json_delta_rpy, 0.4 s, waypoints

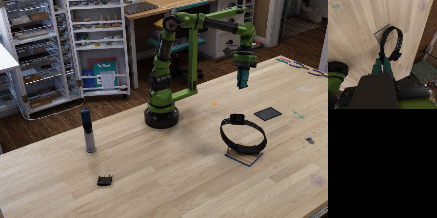R 334 190 1035, 26 -29 -92, 96 -1 27, 10. Camera 1307 -844 1757, -72 47 -52, 56 83 -3

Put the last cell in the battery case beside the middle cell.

{"arm": {"position": {"x": 50.0, "y": -73.9, "z": -11.3}, "rotation": {"roll": -1.0, "pitch": 4.6, "yaw": 27.5}, "grip": 0.09}}
